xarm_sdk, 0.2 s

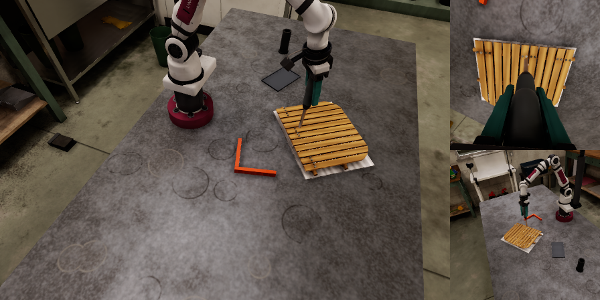R 409 22 200, 15 10 -98, -57 82 0, 34. Camera 403 -648 745, -23 56 -79, 93 38 0
arm.set_servo_cartesian([408.7, 22.1, 200.4, -179.8, 10.7, -144.9])
arm.set_gripper_position(366)

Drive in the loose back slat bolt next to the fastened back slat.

arm.set_servo_cartesian([408.7, 22.1, 198.4, -179.9, 10.7, -144.9])
arm.set_gripper_position(261)
